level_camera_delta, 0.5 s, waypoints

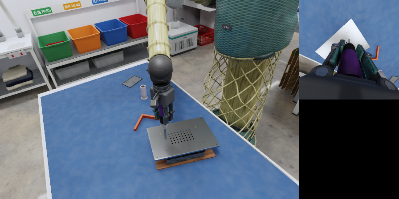R 9 554 589, 1 100 1, -72 0 69, 34. Base. Camera 831, -6 61 79, 100 9 0

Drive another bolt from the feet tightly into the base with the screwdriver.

R502512478499500500490 B500500500
